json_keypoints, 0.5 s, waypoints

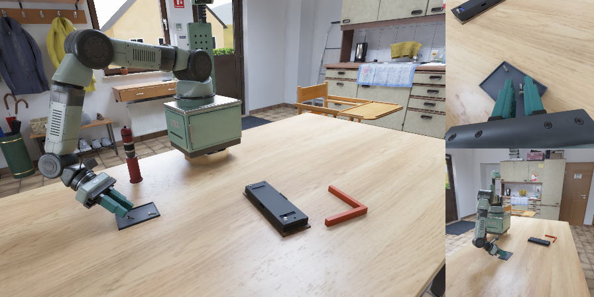R 241 -409 796, 62 53 -57, 65 -76 0, 18. Camera 888 -490 1195, -78 50 -37, 56 82 -6
{"arm": {"points": [166.2, -472.9, 864.3, 228.5, -394.4, 795.6, 253.4, -423.4, 795.7]}}

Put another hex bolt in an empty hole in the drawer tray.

{"arm": {"points": [165.7, -470.7, 860.1, 230.6, -395.1, 791.3, 251.3, -419.7, 791.4]}}
